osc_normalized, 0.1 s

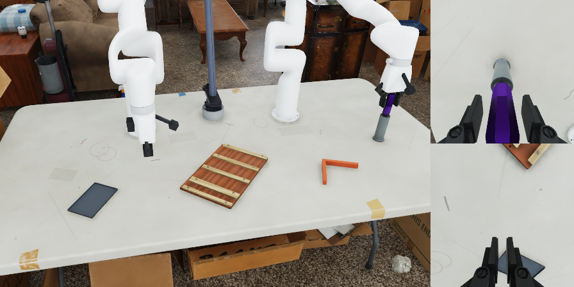R 433 -300 150, 0 0 -100, 100 0 0, 10. L 321 648 181, 5 -1 -100, 1 -100 1, 50. Camera 1471 -266 861, -81 15 -56, 18 98 0

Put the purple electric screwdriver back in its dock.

[0.000, 0.000, 0.000, 0.000, 0.000, 0.000, 0.78, -0.001, -0.003, 0.012, 0.000, 0.000, 0.000, -0.11]
